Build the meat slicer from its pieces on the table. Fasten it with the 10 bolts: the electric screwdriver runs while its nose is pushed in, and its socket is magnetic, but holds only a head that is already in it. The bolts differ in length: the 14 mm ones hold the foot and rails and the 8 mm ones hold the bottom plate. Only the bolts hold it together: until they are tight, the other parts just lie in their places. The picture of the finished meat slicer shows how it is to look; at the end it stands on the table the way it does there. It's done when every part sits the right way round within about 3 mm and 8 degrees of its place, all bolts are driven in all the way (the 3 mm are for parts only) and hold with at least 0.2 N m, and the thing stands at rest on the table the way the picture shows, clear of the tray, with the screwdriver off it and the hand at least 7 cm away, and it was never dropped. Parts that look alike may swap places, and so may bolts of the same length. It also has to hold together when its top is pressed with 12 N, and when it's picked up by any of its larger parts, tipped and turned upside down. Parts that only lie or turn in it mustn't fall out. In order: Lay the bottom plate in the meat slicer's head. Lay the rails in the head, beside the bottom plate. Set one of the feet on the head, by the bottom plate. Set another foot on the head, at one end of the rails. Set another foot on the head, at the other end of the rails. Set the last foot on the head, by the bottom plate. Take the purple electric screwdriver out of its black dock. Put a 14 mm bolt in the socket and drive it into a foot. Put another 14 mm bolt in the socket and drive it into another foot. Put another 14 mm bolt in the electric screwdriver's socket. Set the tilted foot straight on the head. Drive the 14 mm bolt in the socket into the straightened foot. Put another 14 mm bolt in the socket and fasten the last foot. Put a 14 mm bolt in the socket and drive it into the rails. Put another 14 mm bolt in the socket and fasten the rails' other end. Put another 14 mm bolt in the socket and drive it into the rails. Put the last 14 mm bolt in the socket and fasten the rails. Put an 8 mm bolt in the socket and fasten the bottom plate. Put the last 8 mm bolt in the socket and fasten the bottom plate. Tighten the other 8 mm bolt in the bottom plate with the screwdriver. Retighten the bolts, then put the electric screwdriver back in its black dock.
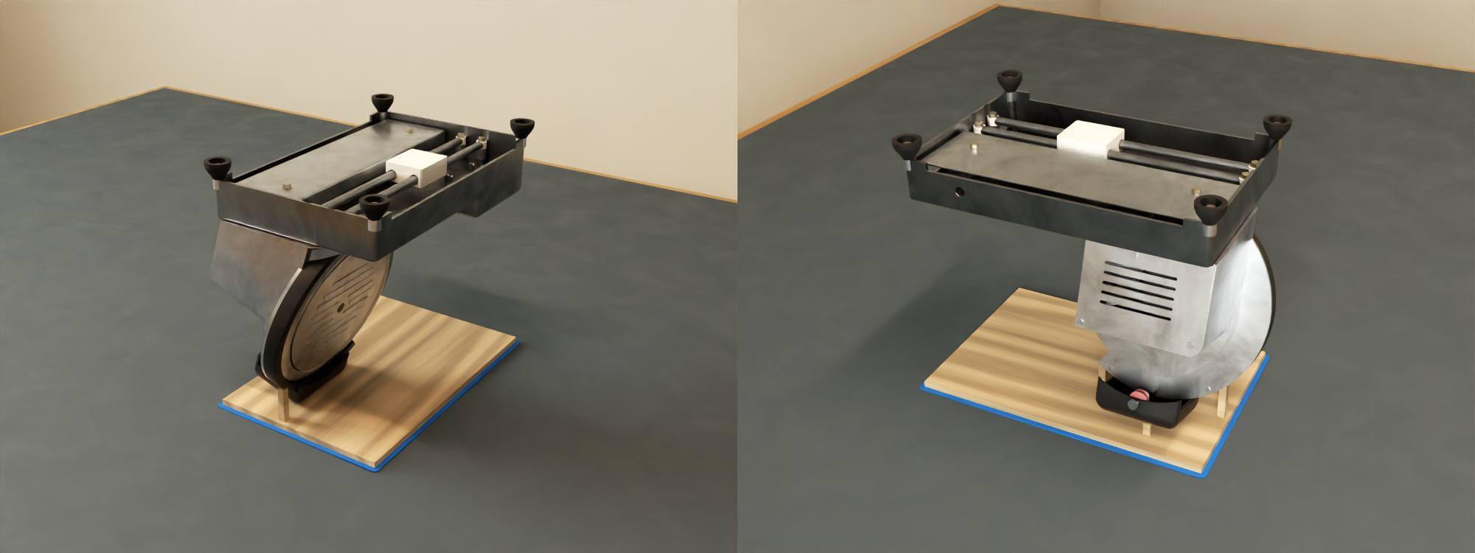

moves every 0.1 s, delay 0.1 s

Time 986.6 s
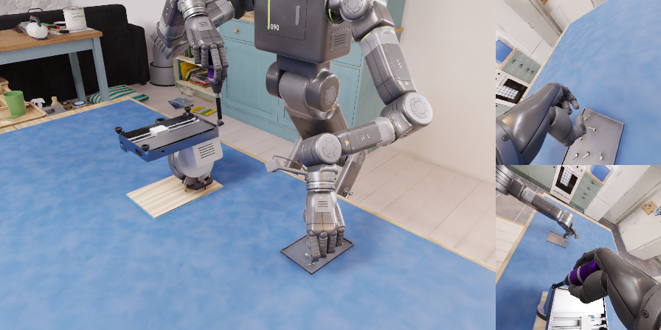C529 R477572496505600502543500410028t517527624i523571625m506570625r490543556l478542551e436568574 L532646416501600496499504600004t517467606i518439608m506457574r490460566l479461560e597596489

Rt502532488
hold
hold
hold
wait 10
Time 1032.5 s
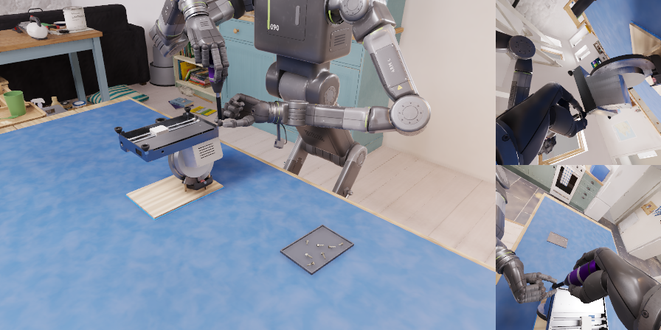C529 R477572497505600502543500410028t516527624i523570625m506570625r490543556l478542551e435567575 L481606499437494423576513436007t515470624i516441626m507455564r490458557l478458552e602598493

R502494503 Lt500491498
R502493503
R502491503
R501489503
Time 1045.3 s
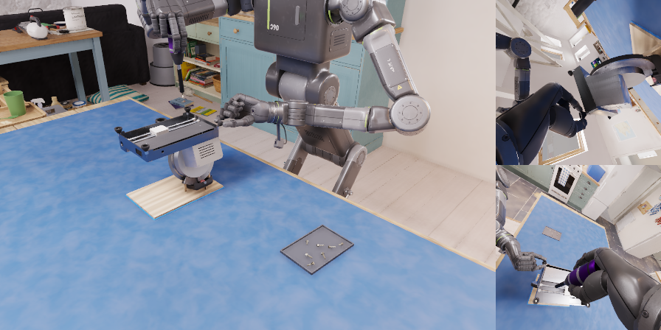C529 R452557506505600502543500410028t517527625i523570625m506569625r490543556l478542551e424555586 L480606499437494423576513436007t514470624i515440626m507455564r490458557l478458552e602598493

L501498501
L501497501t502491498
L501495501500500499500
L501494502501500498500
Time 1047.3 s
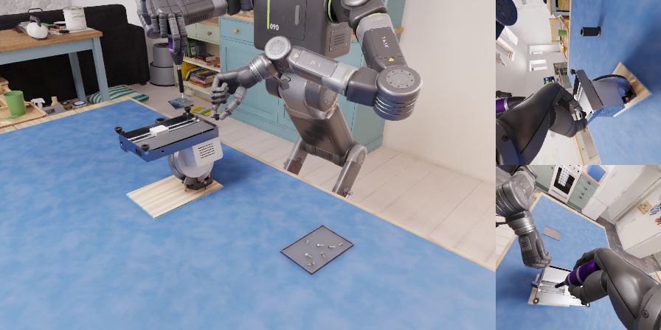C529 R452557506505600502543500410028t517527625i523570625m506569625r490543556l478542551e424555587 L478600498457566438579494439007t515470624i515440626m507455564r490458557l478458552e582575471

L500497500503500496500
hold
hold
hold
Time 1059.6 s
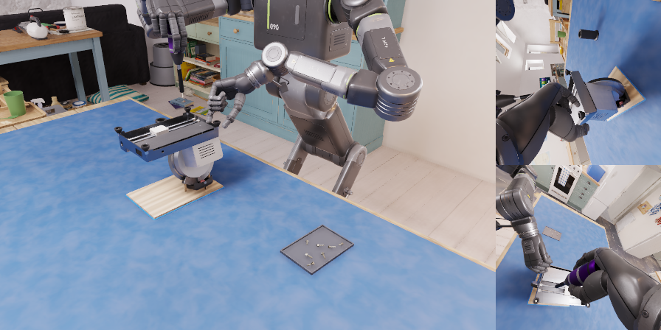C529 R452557506505600502543500410028t517527625i523570625m506569625r490543556l478542551e424555587 L478605497458570442578496438025t515481624i515426626m507455570r490460562l478460556e582576471

Lt500499500r500500502
L501498501r500500502l501500502
L501495501r500500502
L500491501
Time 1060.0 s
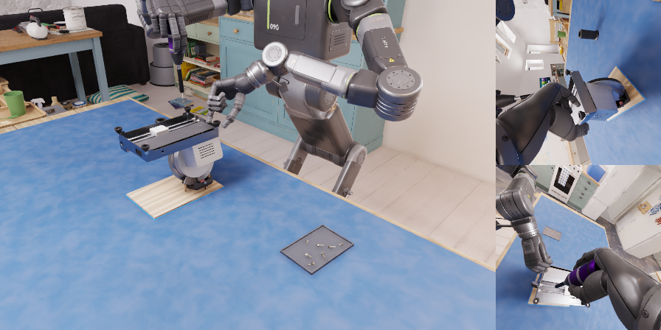C529 R452557506505600502543500410028t517527625i523570625m506569625r490543556l478542551e424555587 L478604497458570442578496438023t515480624i515426626m507457574r490460565l479460558e582576471

L500488501r500500501l500500501
L500486502
L501486502
L500488501
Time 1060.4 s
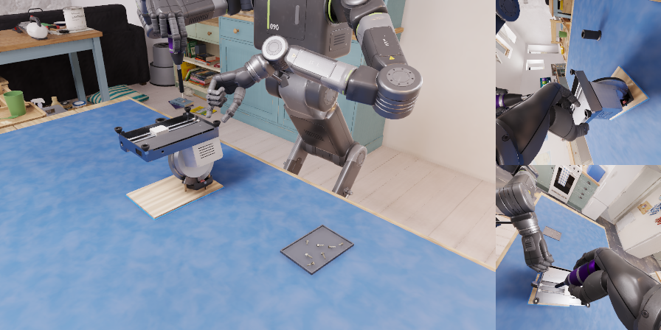C529 R452557506505600502543500410028t517527625i523570625m506569625r490543556l478542551e424555587 L478600497458570442578496438023t515480624i515426626m507457574r490460566l479460559e581574470

L500491501
L500494501
hold
hold
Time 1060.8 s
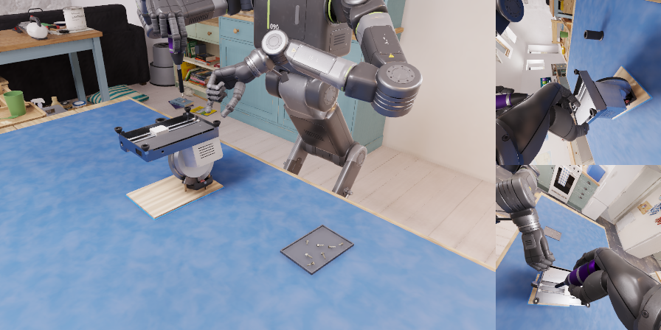C529 R452557506505600502543500410028t517527625i523570625m506569625r490543556l478542551e424555587 L478597497458570442578496438023t515480624i515426626m507457574r490460566l479460559e580573469

hold
hold
hold
hold
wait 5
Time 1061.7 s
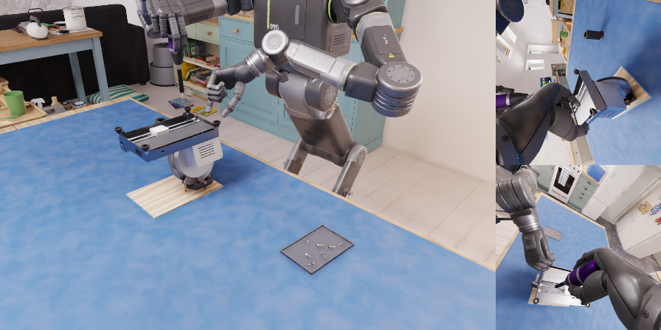C529 R452557506505600502543500410028t517527625i523570625m506569625r490543556l478542551e424555587 L478597497458570442578496438023t515480624i515426626m507457574r490460566l479460559e580573469

hold
hold
Ri498483494
hold
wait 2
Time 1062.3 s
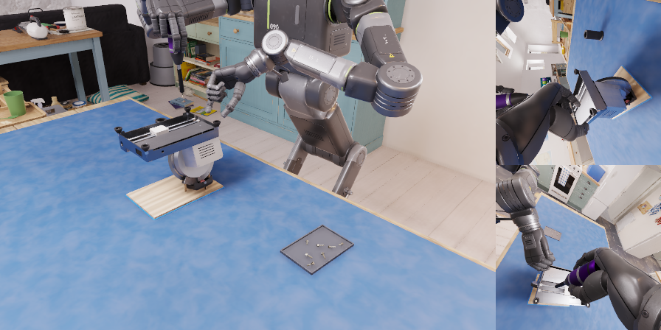C529 R452557506505600502543500410028t517527625i523570624m506569625r490543556l478542551e424555587 L478597497458570442578496438023t515480624i515426626m507457574r490460566l479460559e580573469

hold
hold
hold
hold
hold
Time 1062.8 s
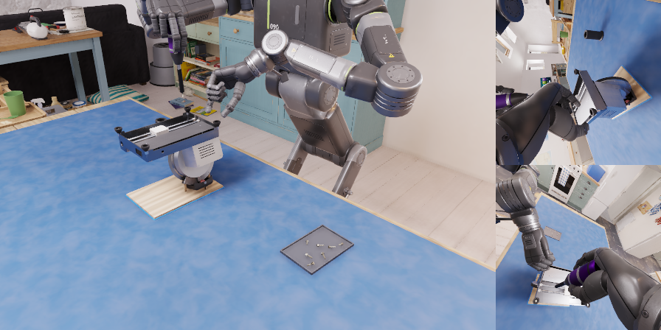C529 R452557506505600502543500410028t517527625i523570624m506569625r490543556l478542551e424555587 L478597497458570442578496438023t515480624i515426626m507457574r490460566l479460559e580573469

hold
hold
hold
Rt503533487
hold
Ri497483495
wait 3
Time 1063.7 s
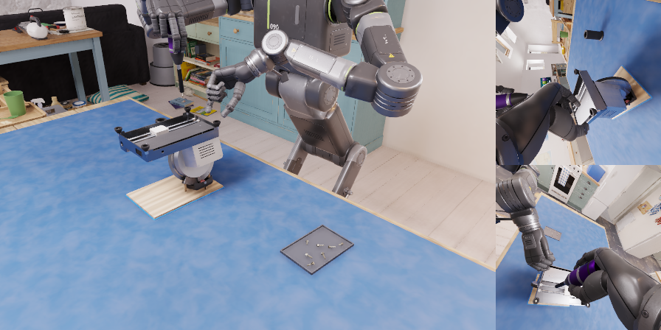C529 R452557506505600502543500410028t517527625i522570625m505569625r490543556l478542551e424555587 L478597497458570442578496438023t515480624i515426626m507457574r490460566l479460559e580573469

hold
hold
hold
Ri499483495
Rt502532487
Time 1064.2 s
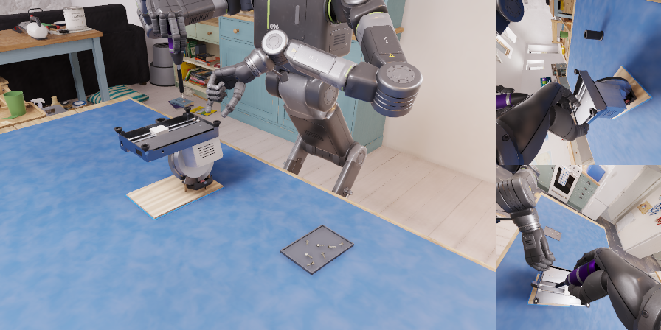C529 R452557506505600502543500410028t517527625i522570625m505569625r490543556l478542551e424555587 L478597497458570442578496438023t515480624i515426626m507457574r490460566l479460559e580573469

hold
hold
hold
hold
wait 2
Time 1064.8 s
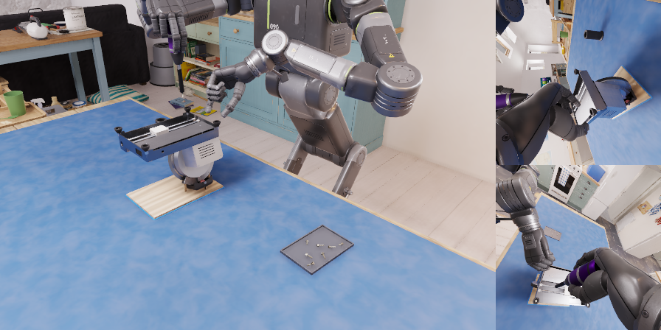C529 R452557506505600502543500410028t517527625i523570625m505569625r490543556l478542551e424555587 L478597497458570442578496438023t515480624i515426626m507457574r490460566l479460559e580573469

hold
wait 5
Rt501532487
hold
hold
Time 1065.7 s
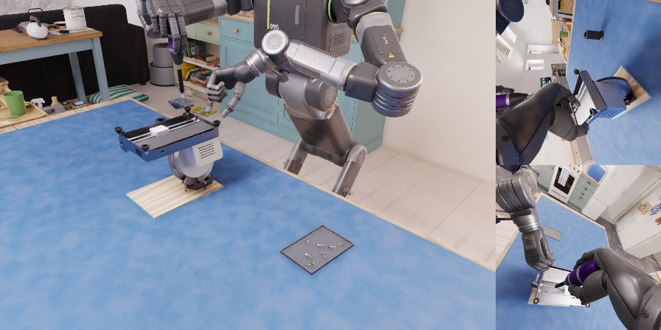C529 R452557506505600502543500410028t517527624i523570625m505569625r490543556l478542551e424555587 L478597497458570442578496438023t515480624i515426626m507457574r490460566l479460559e580573469

hold
hold
hold
hold
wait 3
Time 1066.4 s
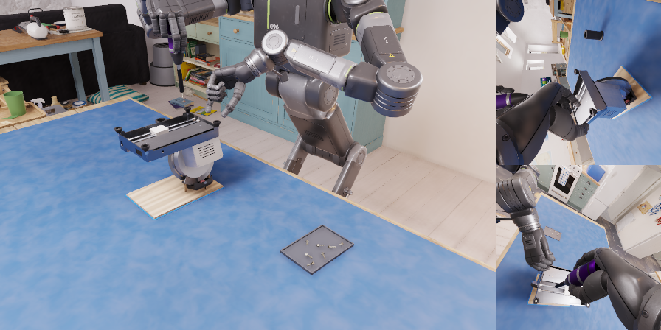C529 R452557506505600502543500410028t516527624i523570625m505570625r490543556l478542551e424555587 L478597497458570442578496438023t515480624i515426626m507457574r490460566l479460559e580573469

hold
hold
hold
hold
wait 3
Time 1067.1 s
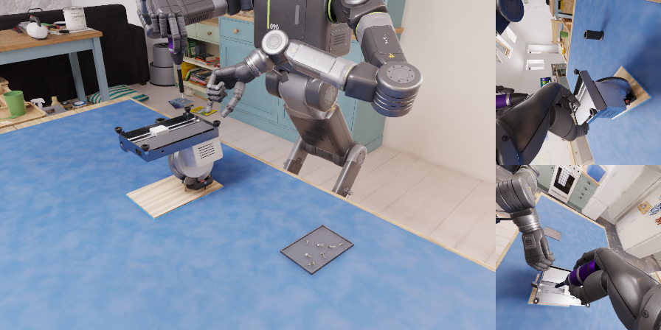C529 R452557506505600502543500410028t516527624i523570625m505570625r490543556l478542551e424555587 L478597497458570442578496438023t515480624i515426626m507457574r490460566l479460559e580573469

hold
hold
hold
hold
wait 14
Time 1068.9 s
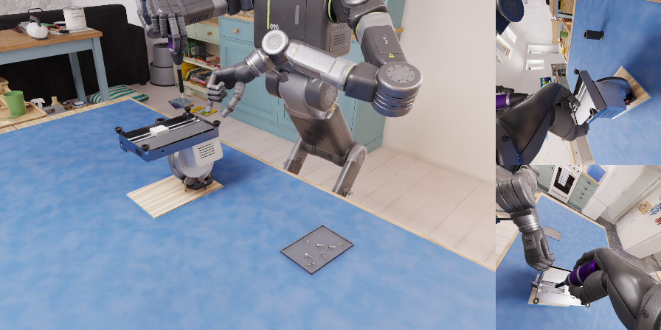C529 R452557506505600502543500410028t516527624i523570625m505570625r490543556l478542551e424555587 L478597497458570442578496438023t515480624i515426626m507457574r490460566l479460559e580573469

Rt502532487
hold
hold
hold
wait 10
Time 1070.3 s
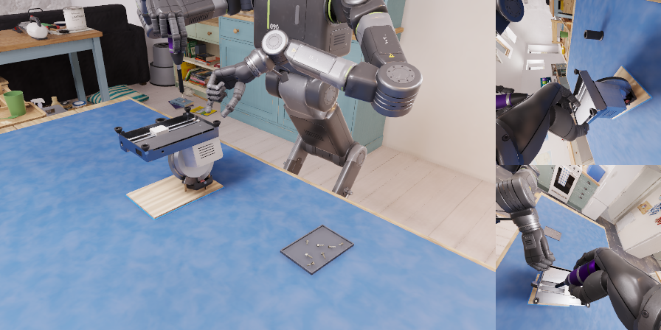C529 R452557506505600502543500410028t516527624i523570625m505570625r490543556l478542551e424555587 L478597497458570442578496438023t515480624i515426626m507457574r490460566l479460559e580573469

hold
hold
hold
hold
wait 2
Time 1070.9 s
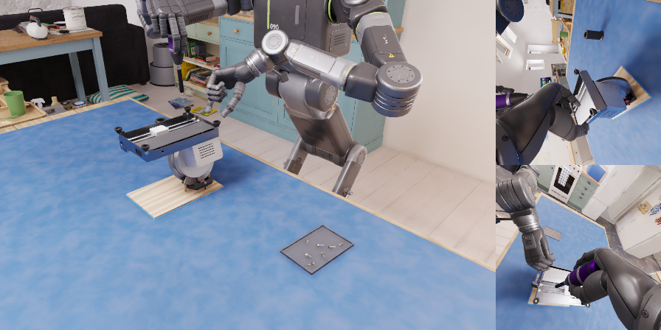C529 R452557506505600502543500410028t516527624i523570625m505570625r490543556l478542551e424555587 L478597497458570442578496438023t515480624i515426626m507457574r490460566l479460559e580573469

Lt500503501i500496501
Lt500513502i500485502
Lt500524500i500478500
Lt500526498i500475497
Lt500520497i501482496
hold
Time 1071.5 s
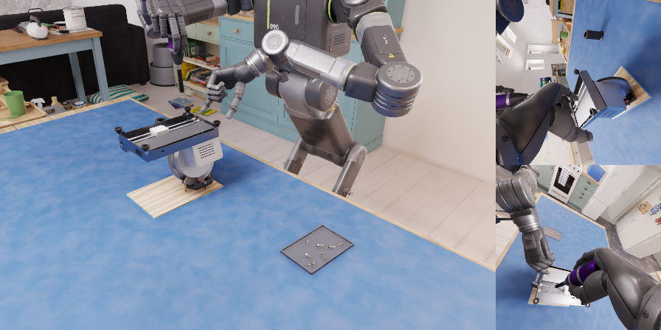C529 R452557506505600502543500410028t516527624i523570625m505570625r490543556l478542551e424555587 L478597497458570442578496438056t515501625i515404626m507457574r490460566l479460559e580573469

Li500497499
hold
hold
hold
hold
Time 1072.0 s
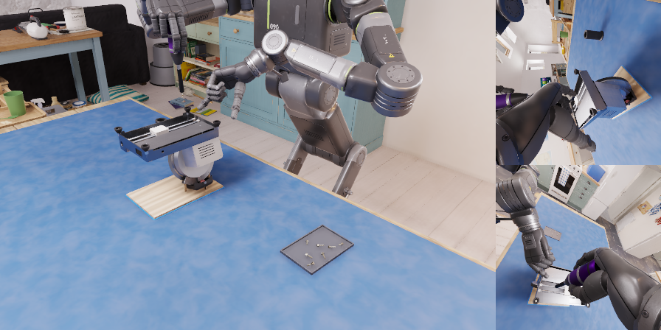C529 R452557506505600502543500410028t516527624i523570625m505570625r490543556l478542551e424555587 L478597497458570442578496438071t515512623i515394624m507457574r490460566l479460559e580573469

hold
hold
hold
hold
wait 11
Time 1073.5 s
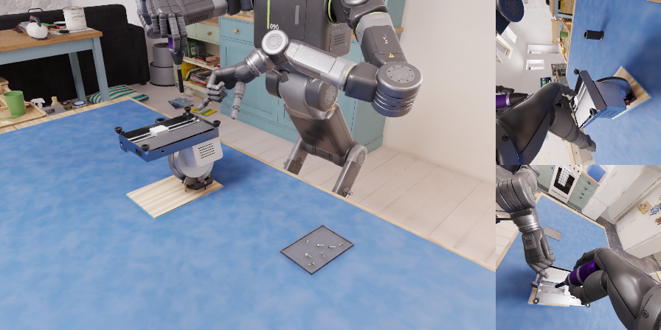C529 R452557506505600502543500410028t516527624i523570625m505570625r490543556l478542551e424555587 L478597497458570442578496438071t515512623i515394624m507457574r490460566l479460559e580573469

hold
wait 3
Rt503532487
hold
hold
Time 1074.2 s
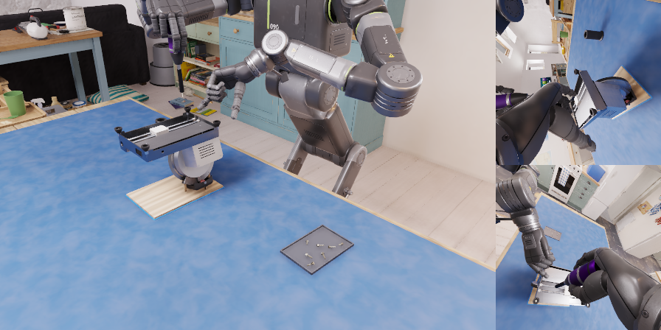C529 R452557506505600502543500410028t517527624i523570625m505570625r490543556l478542551e424555587 L478597497458570442578496438071t515512623i515394624m507457574r490460566l479460559e580573469

hold
Rt502532487
hold
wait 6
Rm501485494
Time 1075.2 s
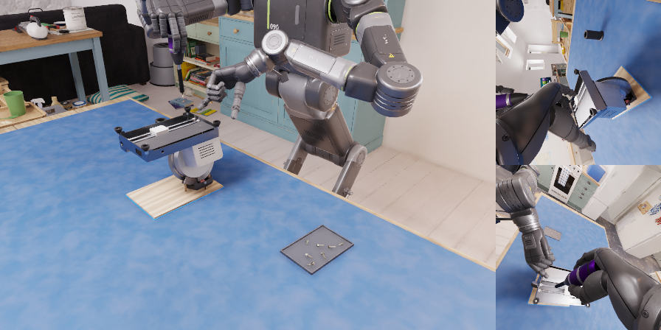C529 R452557506505600502543500410028t517527624i523570625m505569625r490543556l478542551e424555587 L478597497458570442578496438071t515512623i515394624m507457574r490460566l479460559e580573469

hold
hold
Lt500497501i500509502
R502498501 L502498500501499500500t500492501i500515502
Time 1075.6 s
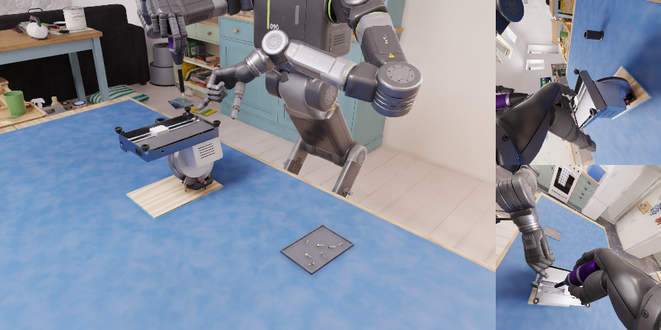C529 R452557506505600502543500410028t517527624i524570625m507570625r490543556l478542551e424555587 L478597497458570442578496438071t515512623i515395624m507457574r490460566l479460559e580573469

R503498500499500499500 L503497498503498500500t500489501i500516497
R505498499497500498500 L505499490507494499500t500488500i500512492
R506497499496500498500 L505502479511488499500t500490497i500511485
R507497499496500498500 L507507465516482498500t500490491i501511486
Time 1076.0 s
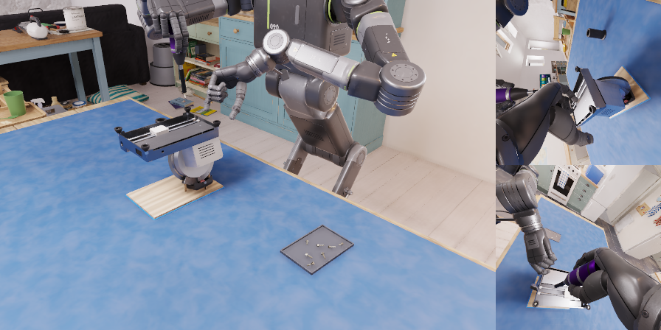C529 R454557506507600499543497410028t517527624i524570625m507570625r490543556l478542551e424555587 L479597495462574445582499442048t515499624i515415619m507457574r490460566l479460559e582572469

R508497498495500497500 L508511455520478498500t501487483i502510491
R509497497495500497500 L510515447522474497500i502510497
R509497497495501497500 L511518445522472497500t500489490i501510499
R510496497495501498500 L514519446520470497500t500490497i501512500
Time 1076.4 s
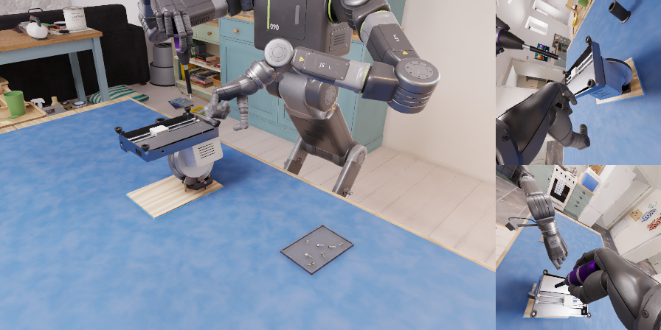C529 R457557504510599493543490410028t517527624i524570625m507570625r490543556l478542551e425558587 L483603477480589458596508472026t516484608i517429608m507457574r490460566l479460559e589571469

R510496497495500498500 L518520448517469498500t501489499i500505500e512498502
R511496497496500498500 L523521450514468499500t501491500i500505500
R511497497497500499500 L527522453511467501500t501494500i500503500
R511497496497500500500 L532523458508466502500t501493500
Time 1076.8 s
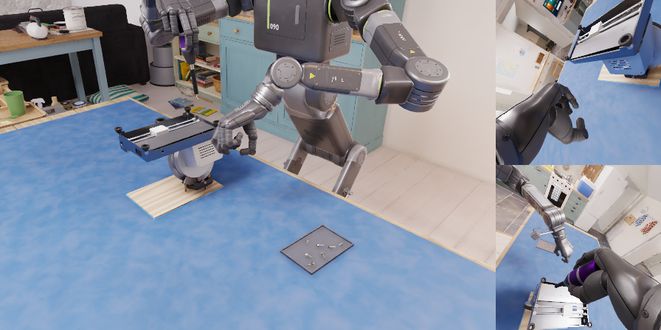C529 R461556502513598488542483411028t517527624i524570625m507570625r490543556l478542551e425560587 L491612456497597476598508517010t517472607i518437608m507457574r490460566l479460559e594570470

R511497496 L536523461506465504500t500500499i501506498m500500499r500500499
R511499497499501501500 L539524465504464505500t501494496i502511494m500500497r500500497l500500498
R512501497501501502500 L542526467502464506500t501489494i503513492l501500497
R513504496502500503500 L543526469501464506500t501490496i501507496m500500497r500500497
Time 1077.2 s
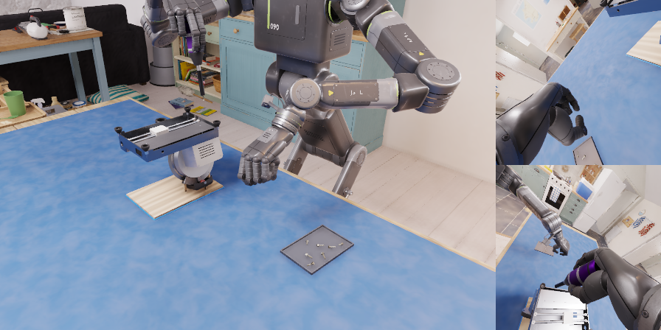C529 R465556500512598486541482411028t517527624i524570625m507570625r490543556l478542551e427561585 L506622441501599484578509562000t518466604i519447604m507457572r490460564l479460558e602572474

R514507496504500503500 L543526469502463506500t500503503i498490505m499500503r500500502l500500502
R515512496505500504500 L540525468503463505500t499505503i498490505r500500502l500500502e506508506
R516516496505500504500 L537526467504464504500t499505503i498492504m500500502
R516517496505500504500 L531526469505467502500m500500501r500500502l500500501
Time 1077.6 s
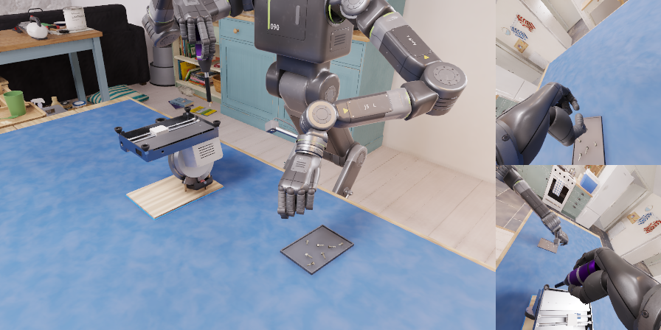C529 R471561498507599491542489410028t517527624i524570625m507570625r490543556l478542551e429560581 L522633428500599488538511592002t518466605i519441607m506457574r490460565l479460559e608575478

R514516497505500503500 L525525472506471501500r500500501
R511512498504499502500 L517522479504479501500r500500501
R507508500503500501500 L510518487503487500500
R504503501 L505513494501493500500
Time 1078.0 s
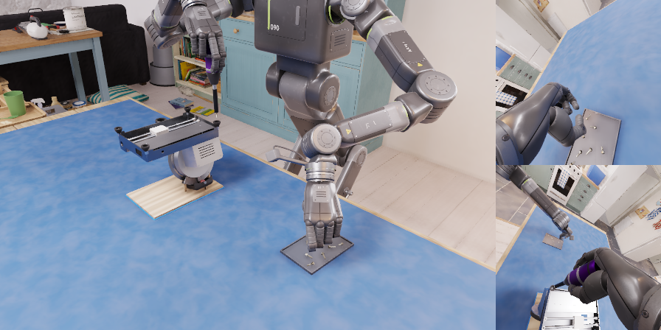C529 R476567496503600498543497410028t517527624i524570625m507570625r490543556l478542551e432561577 L532643418501600495503505600003t517467606i518440608m506457575r490460566l479461559e604580479

L501508499
L500504501
hold
hold
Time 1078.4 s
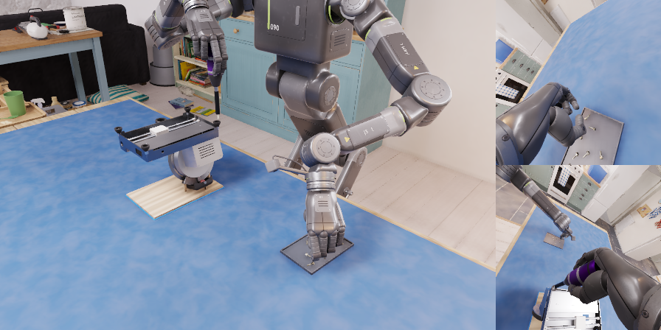C529 R477568496503600499542498409028t517527624i524570625m507570625r490543556l478542551e432561576 L532647416501600496499504600003t517467606i518440608m506457575r490460566l479461559e602583479

Rt503533487
hold
hold
hold
hold
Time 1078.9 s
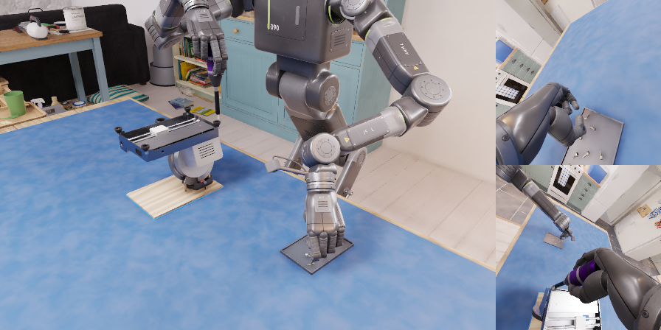C529 R477568496503600499542498409028t517527625i524570625m507570625r490543556l478542551e432561576 L532647416501600496499504600003t517467606i518440608m506457575r490460566l479461559e602583479

hold
hold
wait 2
Rm499485494
hold
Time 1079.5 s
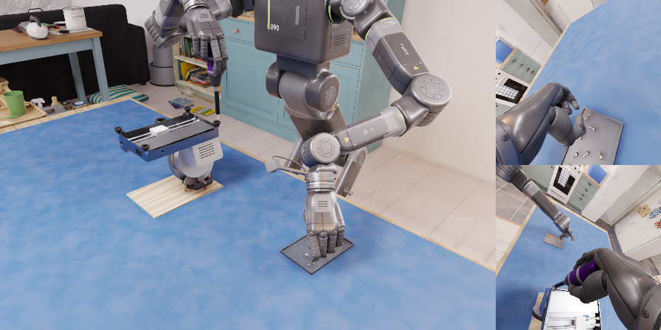C529 R477568496503600499542498410028t517527625i524570625m507570625r490543556l478542551e432561576 L532647416501600496499504600003t517467606i518440608m506457575r490460566l479461559e601583479

hold
hold
hold
hold
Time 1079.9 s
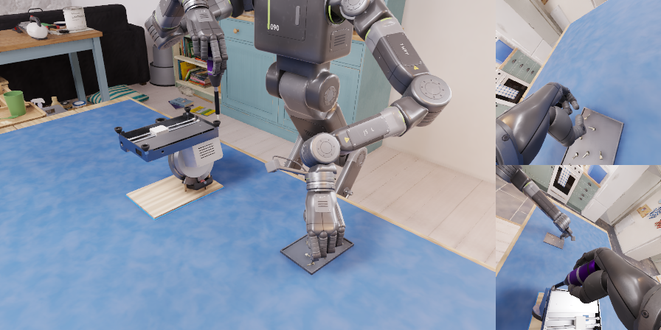C529 R477568496503600499542498409028t517527625i523570625m506570625r490543556l478542551e432561576 L532647416501600496499504600003t517467606i518440608m506457575r490460566l479461559e602583479

Rt502533487
hold
hold
hold
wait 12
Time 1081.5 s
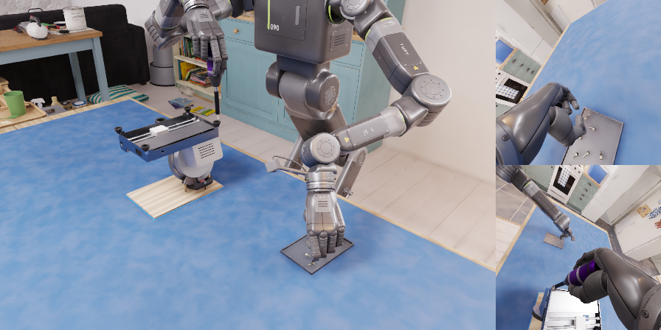C529 R477568496503600499542498409028t517527625i523570625m506570625r490543556l478542551e432561576 L532647416501600496499504600003t517467606i518440608m506457575r490460566l479461559e602583479

Rt501533487
hold
hold
hold
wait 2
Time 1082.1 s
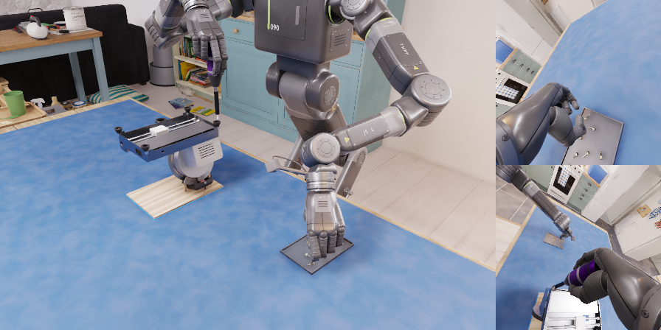C529 R477568496503600499542498409028t516527624i523570625m506570625r490543556l478542551e432561576 L532647416501600496499504600003t517467606i518440608m506457575r490460566l479461559e602583479

Rt503533487
Ri498484496
hold
hold
hold
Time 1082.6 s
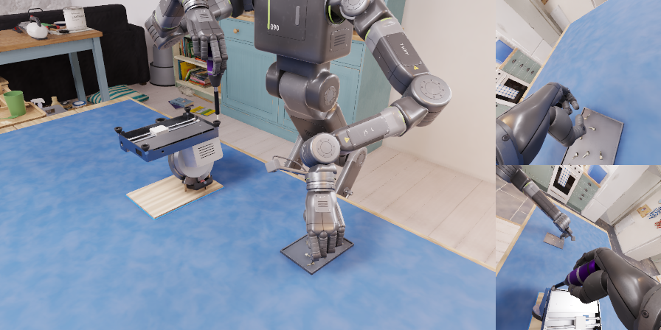C529 R477568496503600499542498409028t517527624i523570625m506570625r490543556l478542551e432561576 L532647416501600496499504600003t517467606i518440608m506457575r490460566l479461559e602583479

hold
hold
hold
hold
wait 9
